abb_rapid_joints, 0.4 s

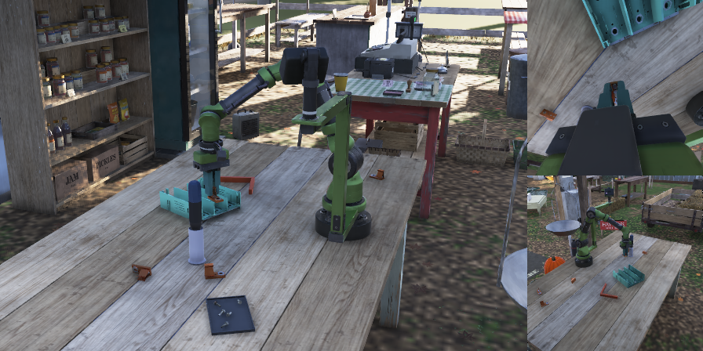R joints 4 20 31 107 -30 65 50, 367 143 129, 0 0 -100, -59 -81 0, 12. Camera -346 1702 771, 32 -89 -33, -94 -34 1
MoveAbsJ [4.2,20.5,30.8,106.7,-30.4,65.5,49.7], vmax, fine, tool0;
g_MoveTo 11.7;

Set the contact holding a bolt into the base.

MoveAbsJ [9.9,29.5,28.0,95.1,-34.9,69.2,29.9], vmax, fine, tool0;
g_MoveTo 0.2;
